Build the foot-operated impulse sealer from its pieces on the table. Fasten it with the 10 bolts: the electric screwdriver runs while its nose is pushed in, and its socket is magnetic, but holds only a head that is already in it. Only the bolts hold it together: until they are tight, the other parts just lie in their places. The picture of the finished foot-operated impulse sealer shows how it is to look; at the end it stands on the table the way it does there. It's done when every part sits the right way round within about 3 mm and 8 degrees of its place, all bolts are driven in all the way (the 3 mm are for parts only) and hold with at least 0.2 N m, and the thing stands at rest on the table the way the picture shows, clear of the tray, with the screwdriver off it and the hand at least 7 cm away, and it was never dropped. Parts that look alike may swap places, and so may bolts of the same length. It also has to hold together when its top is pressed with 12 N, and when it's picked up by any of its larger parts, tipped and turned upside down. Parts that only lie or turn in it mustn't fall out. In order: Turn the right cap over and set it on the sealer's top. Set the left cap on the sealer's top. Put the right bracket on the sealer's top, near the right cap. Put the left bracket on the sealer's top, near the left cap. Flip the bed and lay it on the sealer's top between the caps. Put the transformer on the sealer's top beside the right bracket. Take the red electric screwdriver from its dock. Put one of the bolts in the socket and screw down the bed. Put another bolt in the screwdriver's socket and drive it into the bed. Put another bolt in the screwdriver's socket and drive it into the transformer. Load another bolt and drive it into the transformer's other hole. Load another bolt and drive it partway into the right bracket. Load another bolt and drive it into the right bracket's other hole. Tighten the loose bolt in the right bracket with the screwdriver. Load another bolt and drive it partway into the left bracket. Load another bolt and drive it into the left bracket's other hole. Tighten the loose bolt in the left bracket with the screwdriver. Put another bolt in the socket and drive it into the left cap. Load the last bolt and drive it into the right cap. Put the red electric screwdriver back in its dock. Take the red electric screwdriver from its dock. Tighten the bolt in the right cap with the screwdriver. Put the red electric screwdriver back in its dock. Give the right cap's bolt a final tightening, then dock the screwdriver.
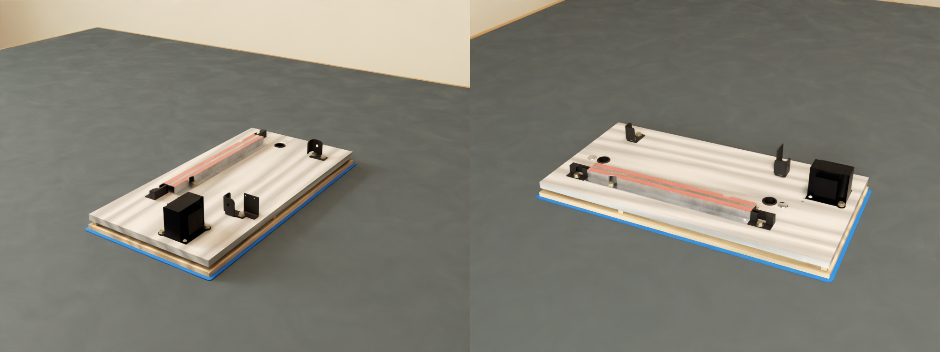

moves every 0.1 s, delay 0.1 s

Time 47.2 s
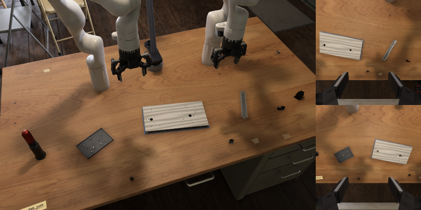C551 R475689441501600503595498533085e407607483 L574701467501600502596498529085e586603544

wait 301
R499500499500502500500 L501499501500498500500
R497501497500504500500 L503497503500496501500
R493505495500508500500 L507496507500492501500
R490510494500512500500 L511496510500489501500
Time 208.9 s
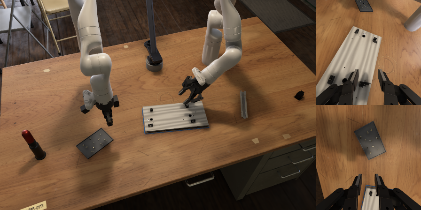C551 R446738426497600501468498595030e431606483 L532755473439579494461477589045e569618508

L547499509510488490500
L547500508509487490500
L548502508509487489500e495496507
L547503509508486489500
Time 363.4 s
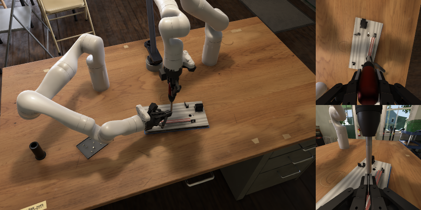C551 R513755448583525551553497415002e376704420 L513720447504600500530499405032e505640527

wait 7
L500499500
L500498500
hold
hold
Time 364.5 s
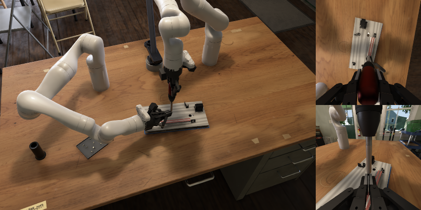C551 R513755448583524551553497415002e376704420 L513719447504600500529499404032e505640527

L501499500
hold
L501499501
L499499502
L498500501
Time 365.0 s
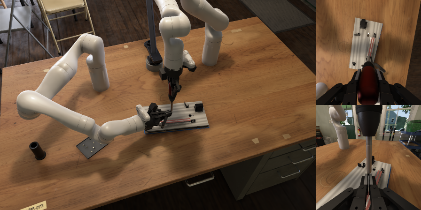C551 R513755448583524551553497415002e376704420 L513719447504600500529499404032e506639527

L498500499
L500500497
hold
L502499499
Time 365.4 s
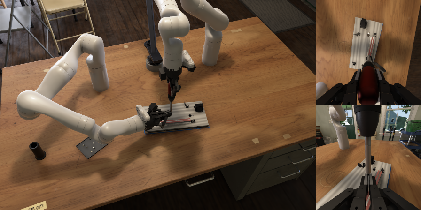C551 R513755448583524551553497415002e376704420 L513720447504600500529499404032e505640527

L501499501
L501500502500501500500
L500500501500506500500
L499500500500511500500
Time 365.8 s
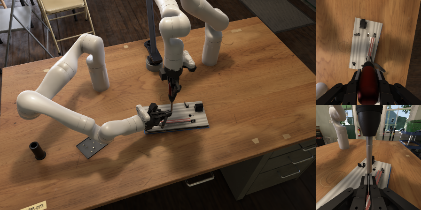C551 R513755448583524551553497415002e376704420 L513720447504600500529499404032e506639527

L499500500500515500500
L500500500500517500500
L501500500500518500500e503497501
L501500500500518500500
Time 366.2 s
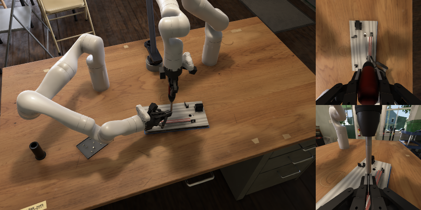C551 R513755448583525551553497415002e376704420 L512720447504600499508499400032e507638528

L500500500500518500500
L500500499500518500500
L500500499500518500500
L500500500500517500500
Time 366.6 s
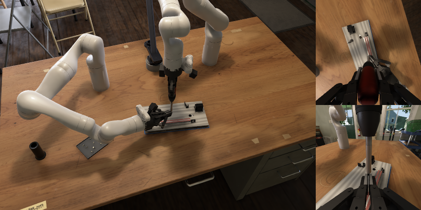C551 R513756448583525550553497415002e376704420 L512720448503600498481499402032e509636528

L500500500499518500500
L500501500499518500500
L500501500500518500500e503497501
L500500500500518500500
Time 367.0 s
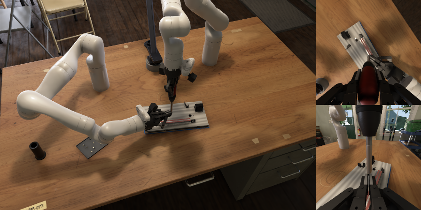C551 R513756448583525550553497415002e376704420 L512720448503600497455499411032e512633528

L500500500500518500500
L500500500500518500500
L500501500500518500500
L500500500500518500500
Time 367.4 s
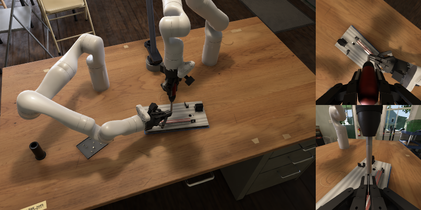C551 R513756448583525551553497415002e376704420 L512720449502600497433499426032e514631528

L500500500500517500500
L500501500500513500500
L500501500500503500500
L500501500500496500500e495504500
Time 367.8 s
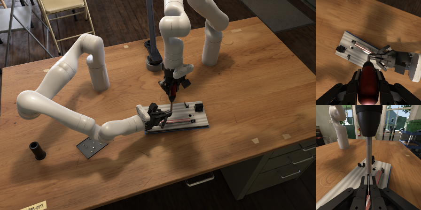C551 R513756448583525550553497415002e376704420 L512720450501600497417499444032e516629528

hold
hold
hold
hold
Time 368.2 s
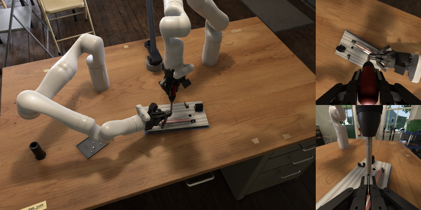C551 R513756448583525550553497415002e376704420 L512720450501600497419499441032e515630528

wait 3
L500500500
L500499500
L500497500
L499493501
L499490502
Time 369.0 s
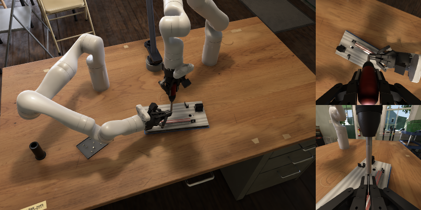C551 R513755448583524551553497415002e376704420 L512719450501600497419499441032e515630528

L498488503
L498490503
R500501500 L498492502
R500501500 L499495501
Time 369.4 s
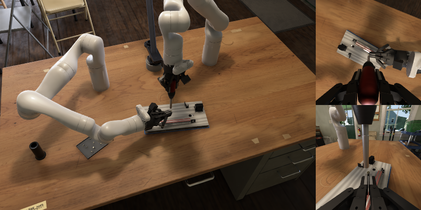C551 R513755448583524551553497415002e376704420 L511715451501600497419499441032e516628530

hold
hold
hold
L500499500
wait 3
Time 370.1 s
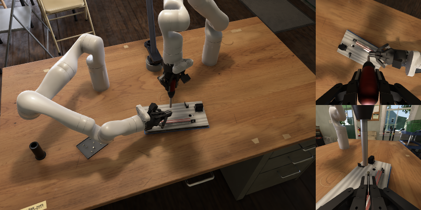C551 R513755448583524551553497415002e376704420 L511715451501600497419499441032e516628530

hold
hold
hold
hold
hold
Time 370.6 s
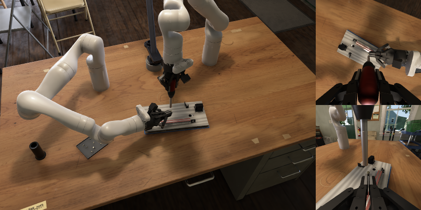C551 R513755448583524551553497415002e376704420 L511715451501600497419499441032e517628530

hold
hold
hold
hold
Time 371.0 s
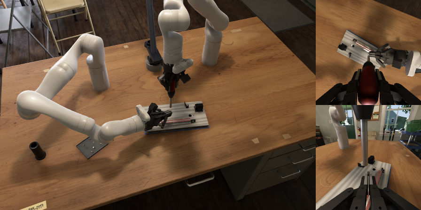C551 R513755448583524551553497415002e376704420 L511715451501600497419499441032e517628530

hold
hold
hold
hold
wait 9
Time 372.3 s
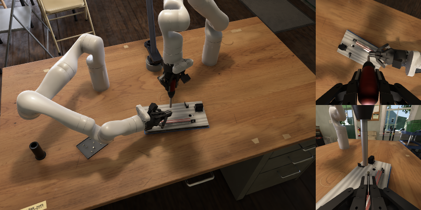C551 R513755448583524551553497415002e376704420 L511715451501600497419499441032e516628530

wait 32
L501502499
L502505498
L502508497
L502509497
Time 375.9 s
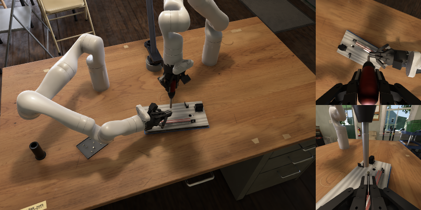C551 R513755448583524551553497415002e376704420 L511716451501600497419499441032e516628530

L502508498
L501505499
L500502499
L500501499
